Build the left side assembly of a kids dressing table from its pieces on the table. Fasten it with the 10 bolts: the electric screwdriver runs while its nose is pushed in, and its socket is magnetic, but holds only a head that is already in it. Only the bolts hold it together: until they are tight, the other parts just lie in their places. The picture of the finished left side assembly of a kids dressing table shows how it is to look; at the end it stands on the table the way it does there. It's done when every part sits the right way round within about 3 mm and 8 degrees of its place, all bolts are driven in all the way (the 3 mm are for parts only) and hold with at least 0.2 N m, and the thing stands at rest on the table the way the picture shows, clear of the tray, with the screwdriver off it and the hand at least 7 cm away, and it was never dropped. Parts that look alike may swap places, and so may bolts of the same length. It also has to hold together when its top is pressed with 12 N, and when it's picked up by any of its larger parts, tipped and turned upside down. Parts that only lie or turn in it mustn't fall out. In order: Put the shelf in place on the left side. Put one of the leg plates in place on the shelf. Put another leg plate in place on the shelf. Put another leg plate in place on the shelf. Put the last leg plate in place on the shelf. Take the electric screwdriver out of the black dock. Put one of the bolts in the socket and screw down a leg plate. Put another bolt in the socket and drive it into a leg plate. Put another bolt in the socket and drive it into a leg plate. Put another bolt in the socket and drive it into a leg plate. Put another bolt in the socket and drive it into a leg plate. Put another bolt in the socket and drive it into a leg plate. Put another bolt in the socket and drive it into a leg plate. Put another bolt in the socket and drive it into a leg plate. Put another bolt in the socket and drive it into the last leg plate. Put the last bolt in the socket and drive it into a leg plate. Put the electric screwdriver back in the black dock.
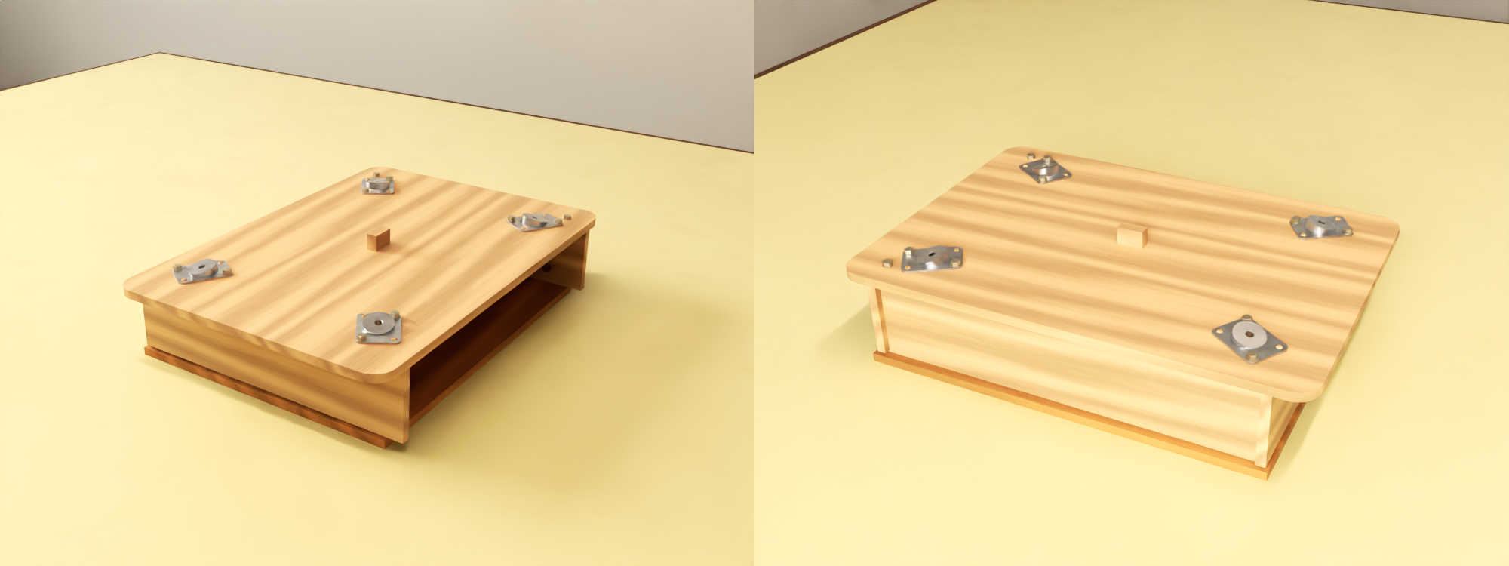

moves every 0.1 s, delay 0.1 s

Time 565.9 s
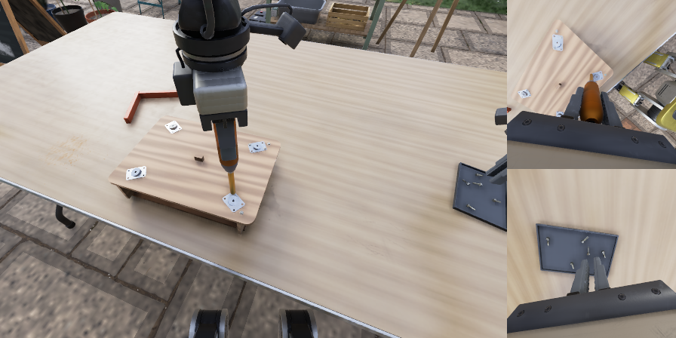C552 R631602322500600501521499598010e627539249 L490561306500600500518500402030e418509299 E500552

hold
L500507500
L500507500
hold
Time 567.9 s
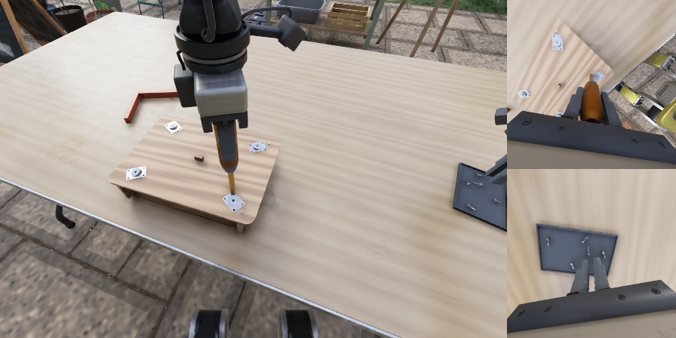C552 R631602322500600501521499598010e627539249 L490562306500600500518500402030e418509299 E500552

hold
R499501499
R494501493499504500500
R488500486499508500500
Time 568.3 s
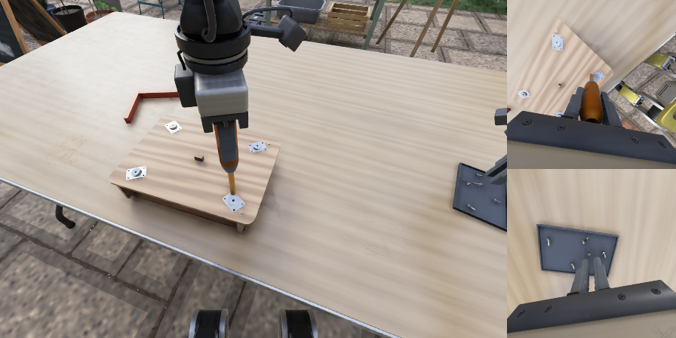C552 R630602321500600501522499598010e627539249 L490562306500600500518500402030e418509299 E500552

R483500480500512500500
R479500476500514500500
R479500476500514500500
R482500479500512500500
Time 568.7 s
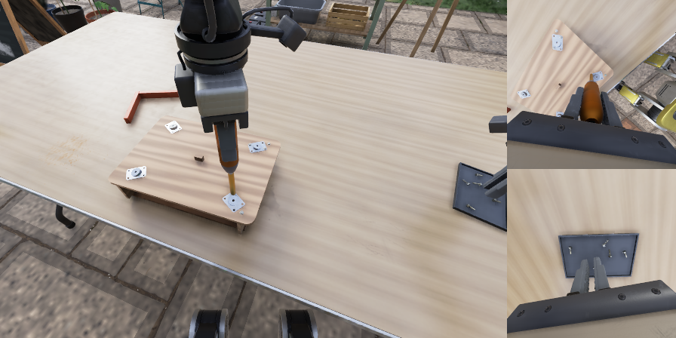C552 R621602310500600501542499591010e629532240 L490562306500600500518500402030e418509299 E500552

R486500485499509501500
R491501490499506501500
R495501496 L500507501500500499500
R499500499500501500500
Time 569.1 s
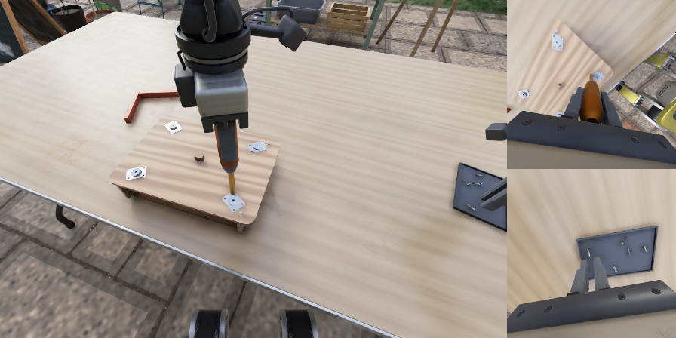C552 R617602306500600500550500586010e630529237 L490562306500600500518500402030e418509299 E500552

hold
hold
hold
hold
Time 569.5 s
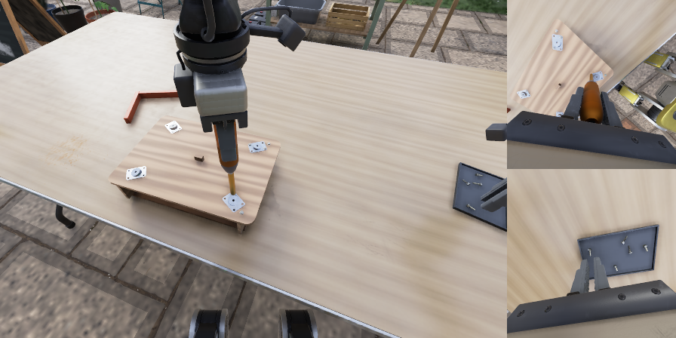C552 R617601305500600500551500586010e630529236 L490562306500600500518500402030e418509299 E500552

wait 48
R499502501500502500500
R498507501500508500500
R498512501500511500500
R499512501500508500500
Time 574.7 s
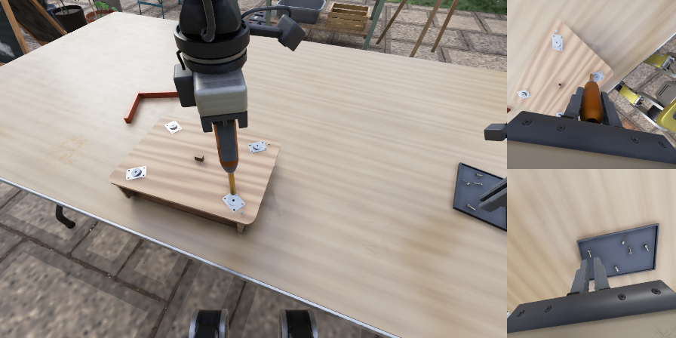C552 R617603306500600500557500582010e630530237 L490562306500600500518500402030e418509299 E500552

R499510501500504500500
R499508501
R500507501
hold
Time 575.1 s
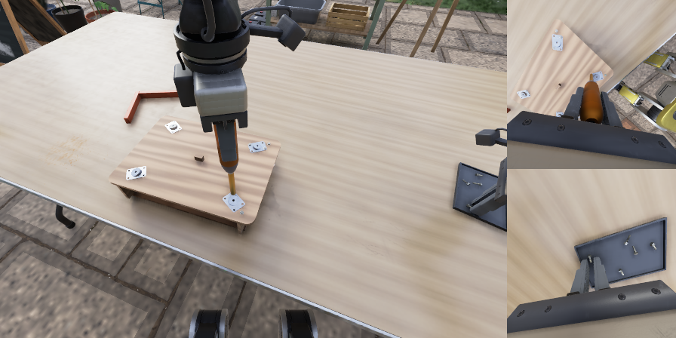C552 R616607306500600500562500579010e630531238 L490562306500600500518500402030e418509299 E500552

hold
R500502501500500500496
hold
R501502501500500500497
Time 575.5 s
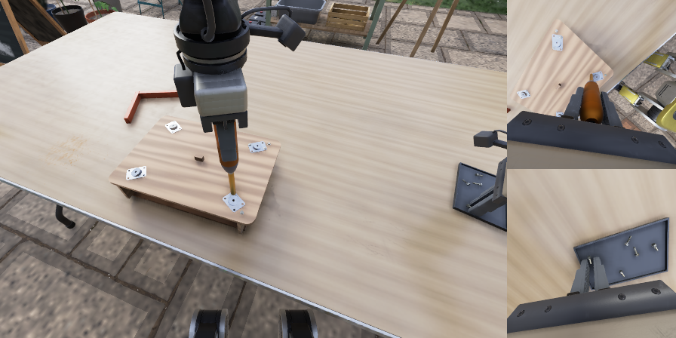C552 R616608306500600500562500579003e630531238 L490562306500600500518500402030e418509299 E500552

hold
hold
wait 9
R500497500
R499487500
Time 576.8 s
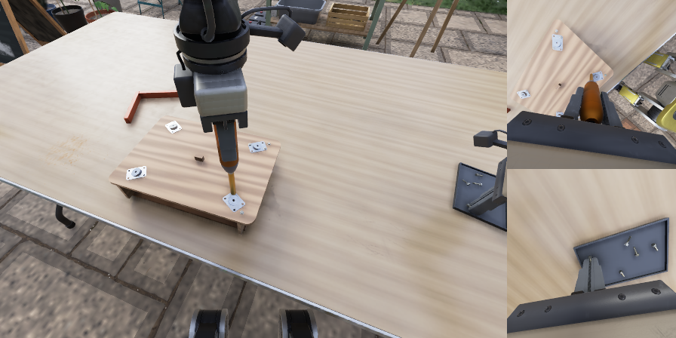C552 R616608306500600500562500579002e630531238 L490562306500600500518500402030e418509299 E500552

R492476501501500502500
R478470504502498507500
R465469506503497511500
R458469506504496512500
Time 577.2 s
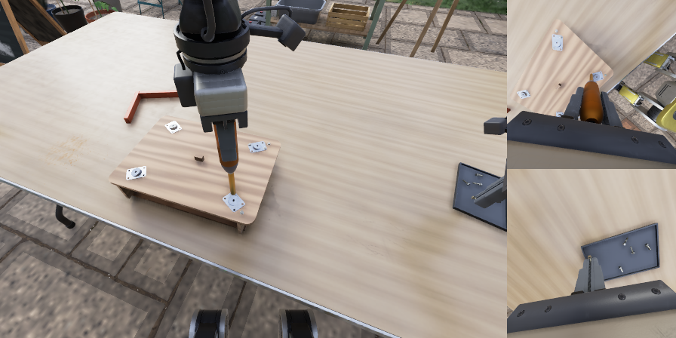C552 R612599307495600502561501579002e630529236 L490562306500600500518500402030e418509299 E500552

R455471506505496513500
R453473506505496514500
R451477506505496515500
R449483506506496516500
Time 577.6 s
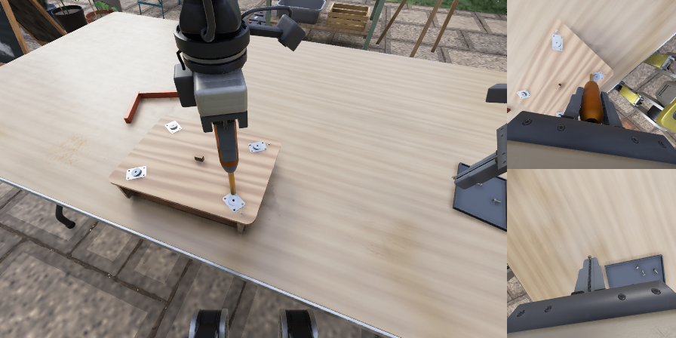C552 R592585309476597509555506583002e630528236 L490562306500600500518500402030e418509299 E500552

R448490506507496516500
R446495506507495516500
R446498507508496517500
R446498508508496517500
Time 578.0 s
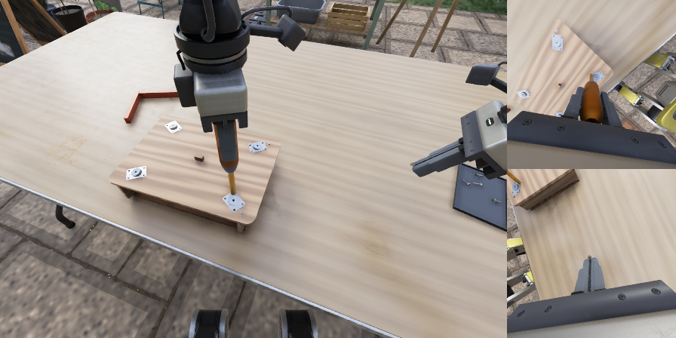C552 R569580311454587515547510587002e629531239 L490562306500600500518500402030e418509299 E500552

R446498507508496516500e497513516
R445498506508497516500
R445498506509497516500
R447500507509497515500
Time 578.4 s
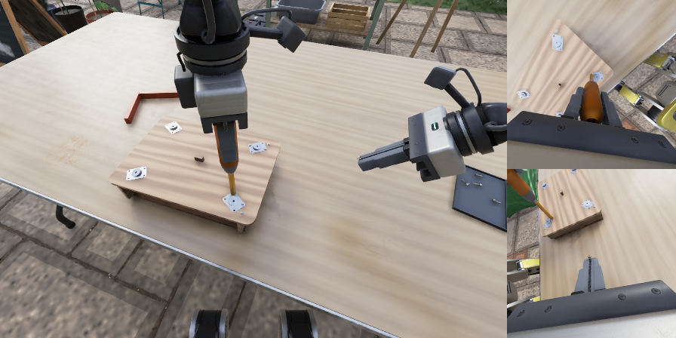C552 R545579314433571522540510591002e628537246 L490562306500600500518500402030e418509299 E500552

R448502507509497515500
R448505506510498516500
R449509506510499515500e483532521
R452511506509499514500
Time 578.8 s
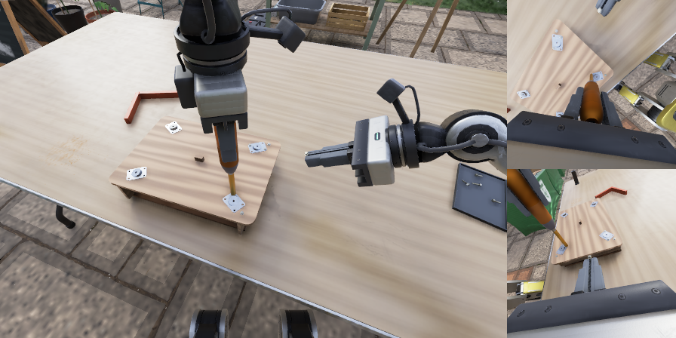C552 R522580316417549527534506594002e623550256 L490562306500600500518500402030e418509299 E500552

R457511505508498513500
R466512503506499510500
R476512503504500506500
R485513503503500503500
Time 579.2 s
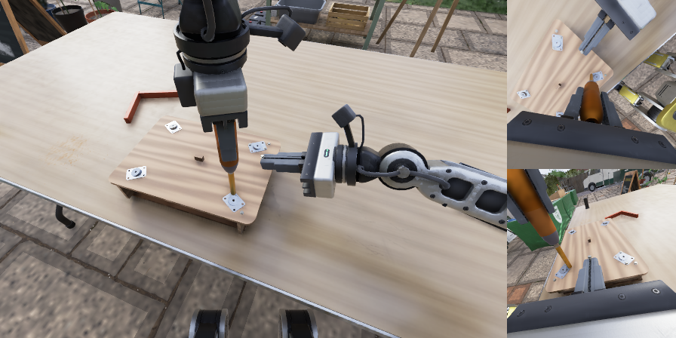C552 R501584318409528530531501595002e612566264 L490562306500600500518500402030e418509299 E500552

R491515503
R494515502
R496512501
hold
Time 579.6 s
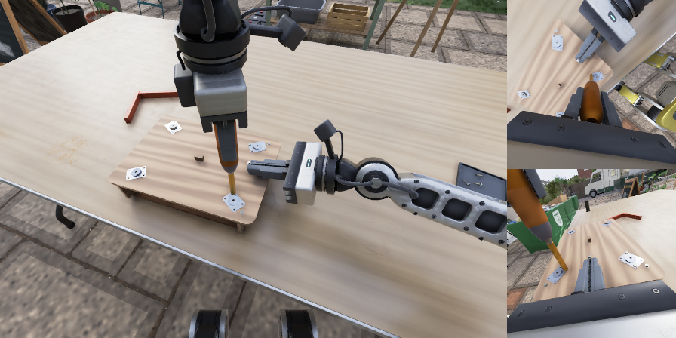C552 R498589319408526530531499595002e609569264 L490562306500600500518500402030e418509299 E500552

R500502501
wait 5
L500504500
L500501500
L500498501
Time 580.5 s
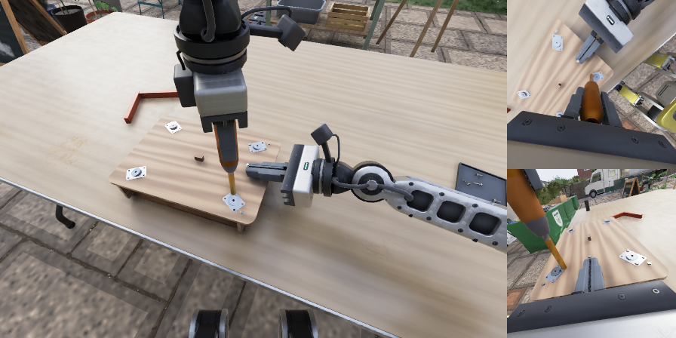C552 R497590319408526530531499595002e608570264 L490562306500600500518500402030e418509299 E500552

L500497501
L500496500
R501501501500500500500 L501491500
R501495501500500501500 L500482500
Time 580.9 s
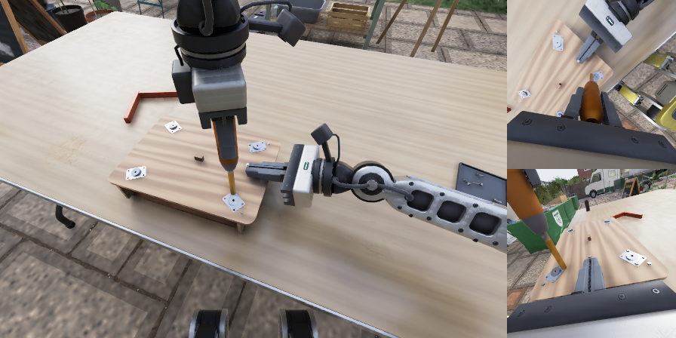C552 R497590319408525530531499595002e608570264 L490560306501600500518500402030e418508299 E500552

R500490500501500504500 L501478502
R499491500503500508500 L504477508
R500497500504500511500 L510479515
L515487524
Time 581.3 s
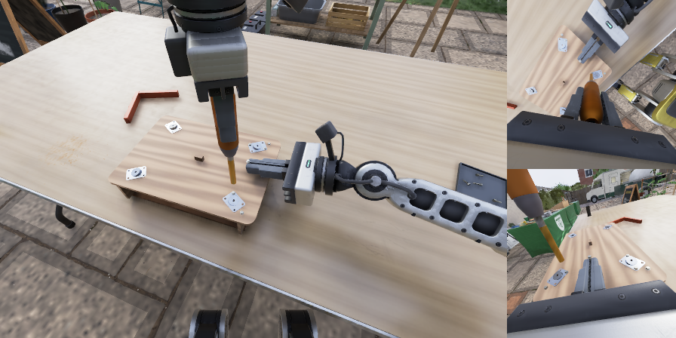C552 R497588319407519530531499595002e608572262 L491552307501600500518500402030e419505298 E500552

L516495528
L512501521
R500500500500500501500 L507503512
L503502505
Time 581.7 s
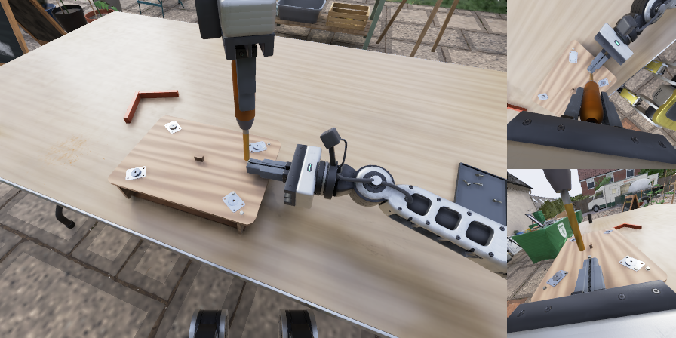C552 R497588319406513531531499595002e605577257 L497549317501600500518500402030e427504300 E500552

hold
hold
hold
hold
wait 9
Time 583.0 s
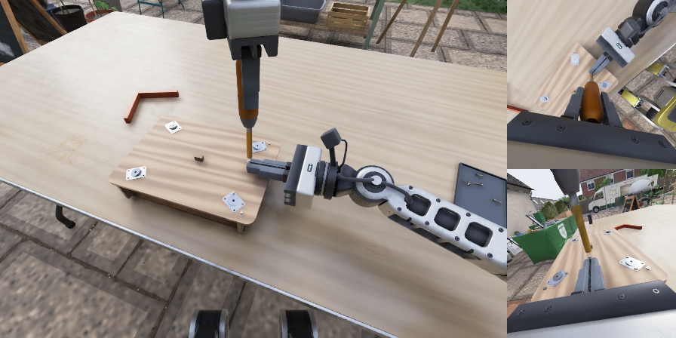C552 R497588319406512531531500595002e605578257 L498550319501600500518500402030e428504301 E500552

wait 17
L500502500
L499506500
L499507499
L500505499
L500502501
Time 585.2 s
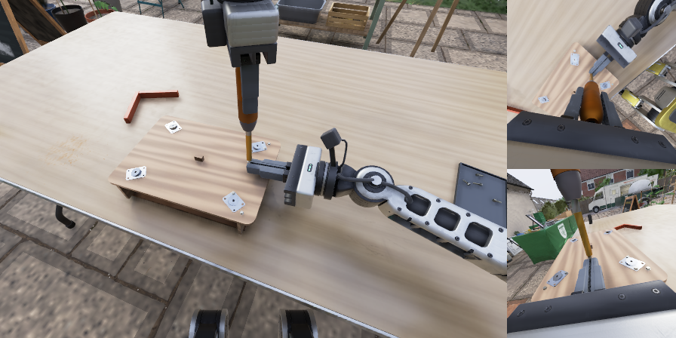C552 R497588319406512531531500595002e605578257 L498552319501600501518500402030e428506301 E500552

L501500502
L499500501
L498500500
L498500498
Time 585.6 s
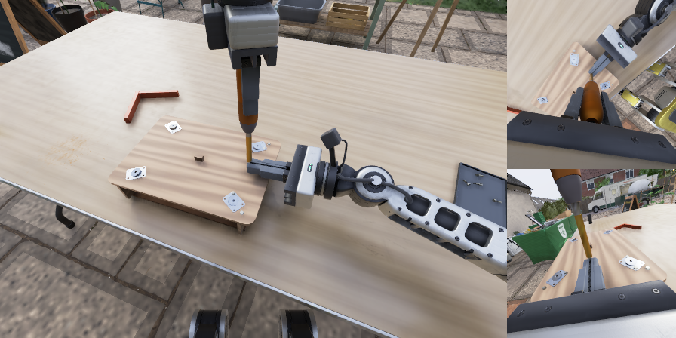C552 R497588319406512531531500595002e605578257 L497552319501600500518500402030e427506301 E500552

L500500498
L502500499
L503500501
L502500502
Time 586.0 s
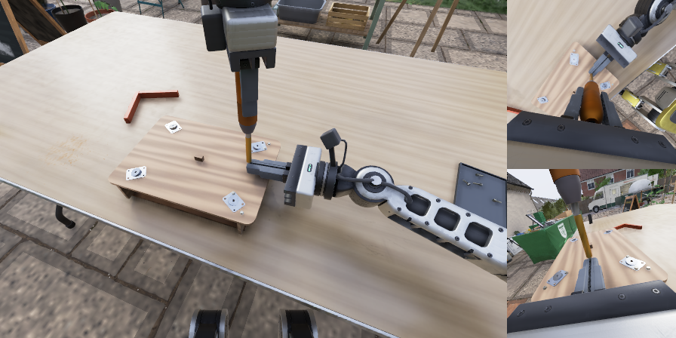C552 R497588319406512531531500595002e605578257 L498552318501600501518501402030e428506301 E500552

L499500502500500499500
L498500501
L498500498
L500500497
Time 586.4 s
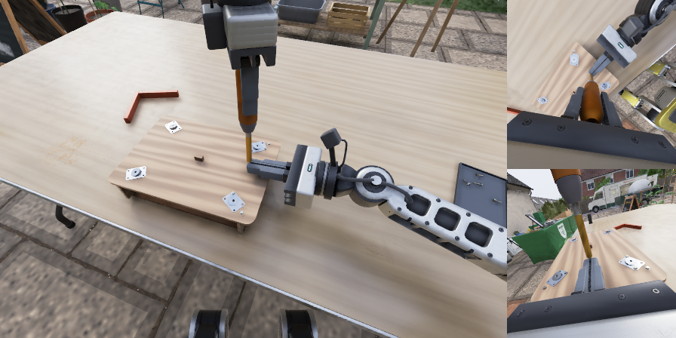C552 R497588319406512531531500595002e605578257 L497552319501600500518499402030e428506301 E500552

L502500498
L502500500
L502500502
L500500502
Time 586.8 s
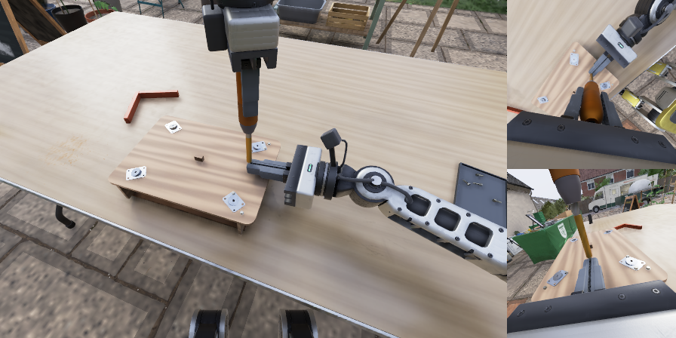C552 R497588319406512531531500595002e605578257 L498552318500600501518501402030e428506301 E500552

L499500501
L499500500
L500501499
L500502499
